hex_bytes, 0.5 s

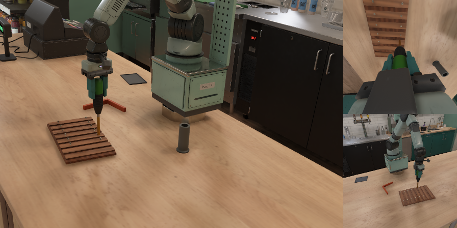R -228 541 1335, 0 100 0, 77 0 64, 36. Camera 736, 2 41 91, 100 -6 0

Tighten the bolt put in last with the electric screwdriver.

74D7F884880981B800B8A
